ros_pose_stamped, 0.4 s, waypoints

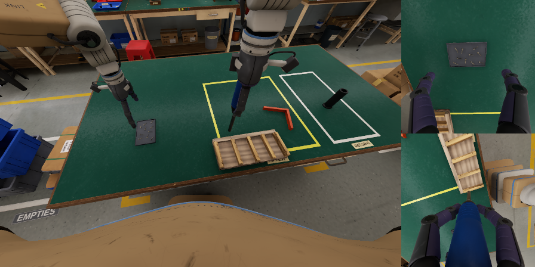R 362 -101 294, -1 0 -100, -98 18 1, 25, tips 0 -20 146, 0 22 146. L 471 272 152, 0 0 -100, 98 19 0, 126, tips 0 74 146, 0 -74 146. Base. Head 0 57. Camera 95 1 565, 54 0 -84, 0 -100 0
right_pose: {position: {x: 0.3621, y: -0.1010, z: 0.2942}, orientation: {x: 0.642, y: -0.767, z: -0.003, w: 0.002}}
right_gripper: {position: 0.0250}
right_thumb: {thumb_x: 0.0000, thumb_y: -0.0199, thumb_z: 0.1457}
right_index: {index_x: 0.0000, index_y: 0.0217, index_z: 0.1465}
left_pose: {position: {x: 0.4713, y: 0.2725, z: 0.1518}, orientation: {x: 0.635, y: 0.772, z: -0.001, w: 0.002}}
left_gripper: {position: 0.1261}
left_thumb: {thumb_x: 0.0000, thumb_y: 0.0745, thumb_z: 0.1457}
left_index: {index_x: 0.0000, index_y: -0.0743, index_z: 0.1461}
base: {forward: 0.0000, left: 0.0000, turn_left: 0.000}
head: {pan: 0.001, tilt: 0.996}

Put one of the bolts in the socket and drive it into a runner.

right_pose: {position: {x: 0.3622, y: -0.1011, z: 0.2897}, orientation: {x: 0.641, y: -0.768, z: 0.000, w: 0.001}}
right_gripper: {position: 0.0104}
right_thumb: {thumb_x: 0.0000, thumb_y: 0.0071, thumb_z: 0.1327}
right_index: {index_x: 0.0000, index_y: -0.0183, index_z: 0.1235}
left_pose: {position: {x: 0.4714, y: 0.2722, z: 0.1459}, orientation: {x: 0.635, y: 0.772, z: -0.001, w: 0.000}}
left_thumb: {thumb_x: 0.0000, thumb_y: 0.0734, thumb_z: 0.1458}
left_index: {index_x: 0.0000, index_y: -0.0734, index_z: 0.1461}
base: {forward: 0.0000, left: 0.0001, turn_left: 0.000}
head: {pan: -0.004, tilt: 0.996}
